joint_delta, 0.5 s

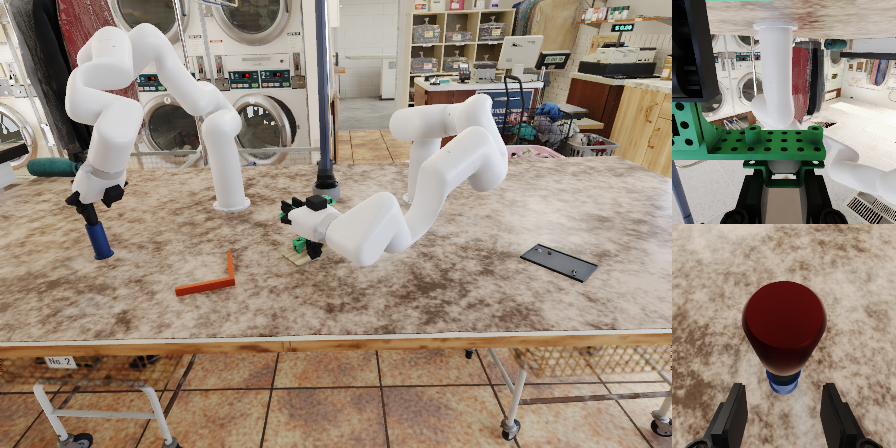R joints 87 -35 -91 127 -67 95 -34, 404 -564 165, -34 -59 -73, -87 50 0, 54. L joints -20 76 62 88 21 81 63, 419 -65 147, -77 -63 1, 63 -77 0, 23. Camera 1271 55 525, -89 -2 -45, 0 100 -3

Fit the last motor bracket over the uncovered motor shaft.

L503505496496498500496477
